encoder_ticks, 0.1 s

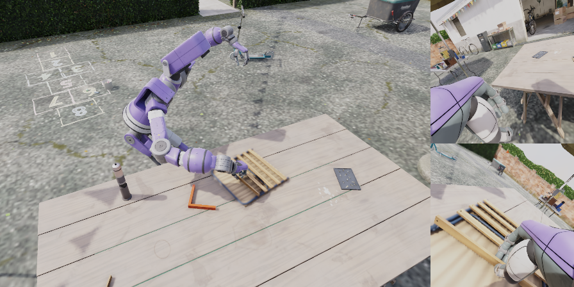R joints 85 62 -48 73 108 -65 -59, 575 -356 37, 7 9 -99, 57 82 11, 6, tips 16 39 123, 23 60 125, 7 59 125, -10 43 56. L joints 97 101 -33 111 109 -72 16, 430 390 312, 7 -23 -97, -99 8 -9, 24, tips 15 -27 124, 24 -66 125, 7 -67 125, -10 -40 66. Torso joints 309. Base. Camera 715 -1304 1063, -20 74 -64, 97 26 -1
3012,2757,1503,2877,3274,1310,1374,6,16,39,123,23,60,125,7,59,125,-10,43,56,3149,3193,1670,3306,3285,1230,2229,24,15,-27,124,24,-66,125,7,-67,125,-10,-40,66,309,0,0,2048

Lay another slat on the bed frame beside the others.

3012,2757,1503,2877,3274,1310,1374,14,16,33,123,23,63,125,7,63,125,-10,42,59,3149,3193,1671,3306,3284,1231,2229,24,15,-27,124,24,-66,125,7,-67,125,-10,-40,66,309,0,0,2048
